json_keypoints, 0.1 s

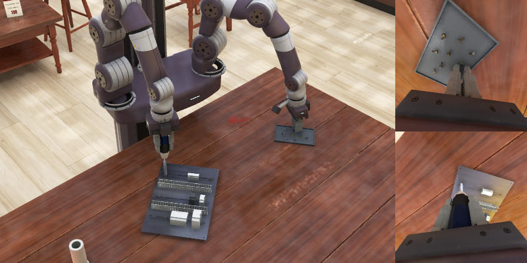R 305 -143 142, 1 0 -100, 26 97 0, 33. L 351 404 18, 5 16 -99, -96 29 0, 9. Base. Camera 1397 -709 1218, -65 41 -64, 53 85 1
{"right": {"points": [304.2, -143.6, 261.8, 298.6, -168.8, 141.7, 312.2, -118.0, 141.9]}, "left": {"points": [345.0, 385.3, 136.6, 337.4, 408.3, 18.1, 365.3, 399.7, 18.3]}, "base": [0.0, 0.0, 0.000]}

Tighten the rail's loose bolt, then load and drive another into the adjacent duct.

{"right": {"points": [304.7, -143.5, 262.3, 302.4, -152.8, 142.2, 307.7, -133.1, 142.3]}, "left": {"points": [345.0, 385.1, 134.9, 337.5, 407.8, 16.4, 365.6, 399.1, 16.6]}}
